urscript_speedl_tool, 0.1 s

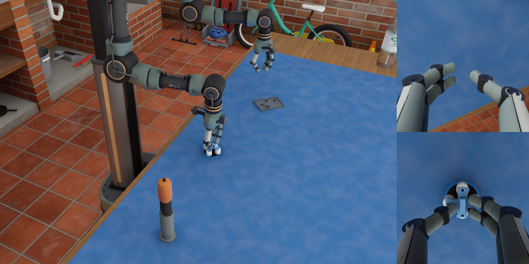R 60 880 1075, 1 100 4, 43 -4 90, 16, tips 0 -17 145, 12 16 147, -12 16 146. L 297 844 1569, 3 100 1, -90 3 -44, 21, tips 0 19 146, 12 -18 147, -12 -18 147. Base. Camera 924, 1 61 79, 100 -1 0

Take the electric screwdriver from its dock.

speedl(in_tool([0.000, 0.000, 0.000, 0.00, 0.00, 0.00]), a=5) # right
rq_move(222) # right
set_thumb([0.000, 0.000, 0.000]) # right
set_index([0.000, 0.000, 0.000]) # right
set_middle([0.000, 0.000, 0.000]) # right
speedl(in_tool([0.000, 0.000, 0.000, 0.00, 0.00, 0.00]), a=5) # left
rq_move(213) # left
set_thumb([0.000, 0.000, 0.000]) # left
set_index([0.000, 0.000, 0.000]) # left
set_middle([0.000, 0.000, 0.000]) # left
set_base([0.000, 0.000, 0.00])
